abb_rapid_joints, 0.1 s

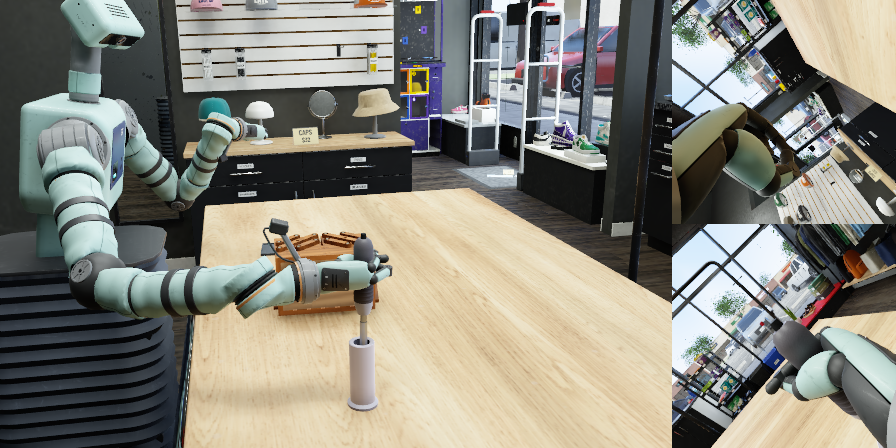R joints 18 53 25 66 130 -44 33, 573 -589 229, 72 69 4, 69 -72 -7, 0, tips 11 48 97, 18 24 96, 5 36 64. L joints 30 33 -9 138 13 -140 12, 435 398 290, 0 98 -18, -100 0 0, 0, tips 15 -34 90, 16 -43 91, 5 -36 59. Torso joints 209. Base. Camera 355 -1507 543, 16 95 -27, 99 -17 -3
T_ROB_R: MoveAbsJ [18.0,52.5,25.5,65.9,129.5,-44.0,32.6], vmax, fine, tool0;
T_ROB_R: g_MoveTo 0.0;
T_ROB_R: Set_thumb [11.1,47.9,97.0];
T_ROB_R: Set_index [17.7,24.3,95.6];
T_ROB_R: Set_middle [4.9,35.5,63.8];
T_ROB_L: MoveAbsJ [30.1,32.9,-8.6,137.7,13.4,-140.2,11.8], vmax, fine, tool0;
T_ROB_L: g_MoveTo 0.0;
T_ROB_L: Set_thumb [15.0,-34.5,89.7];
T_ROB_L: Set_index [16.0,-43.1,91.4];
T_ROB_L: Set_middle [5.5,-36.5,58.6];
Set_torso [208.9];
Set_base [0.0,0.0,0.0];

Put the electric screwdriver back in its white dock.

T_ROB_R: MoveAbsJ [18.7,49.9,26.3,63.7,130.0,-45.6,29.0], vmax, fine, tool0;
T_ROB_R: Set_thumb [18.1,57.9,92.0];
T_ROB_R: Set_index [19.5,17.6,90.7];
T_ROB_R: Set_middle [5.1,35.2,60.7];
T_ROB_L: MoveAbsJ [30.1,33.0,-8.6,137.7,13.3,-140.1,11.8], vmax, fine, tool0;
T_ROB_L: Set_thumb [15.4,-35.7,89.2];
T_ROB_L: Set_index [15.5,-42.6,91.5];
T_ROB_L: Set_middle [5.4,-36.5,59.0];
Set_base [0.0,-0.1,0.0];
